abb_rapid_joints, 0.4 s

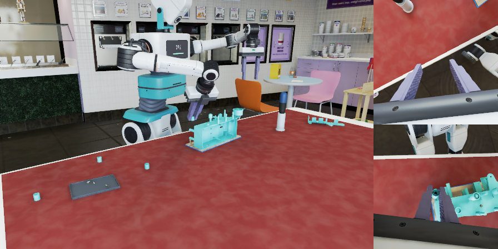R joints 88 53 -97 89 -59 95 -111, 378 -242 142, -48 30 -82, 56 83 -3, 16. L joints 103 55 -88 102 -80 101 4, 450 280 259, 0 0 -100, -69 -72 0, 66. Torso joints 350. Base. Camera 960 -1222 462, -51 81 -30, 85 53 -1
T_ROB_R: MoveAbsJ [87.6,53.3,-97.1,89.1,-59.3,94.7,-110.5], vmax, fine, tool0;
T_ROB_R: g_MoveTo 16.0;
T_ROB_L: MoveAbsJ [103.1,55.3,-88.0,102.2,-80.1,100.7,4.2], vmax, fine, tool0;
T_ROB_L: g_MoveTo 65.6;
Set_torso [349.7];
Set_base [0.0,0.0,0.0];

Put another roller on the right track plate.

T_ROB_R: MoveAbsJ [89.3,42.8,-94.1,79.0,-57.9,92.3,-101.1], vmax, fine, tool0;
T_ROB_R: g_MoveTo 0.0;
T_ROB_L: MoveAbsJ [103.0,55.4,-88.1,102.2,-80.1,100.6,4.2], vmax, fine, tool0;
Set_base [0.0,-0.1,0.0];
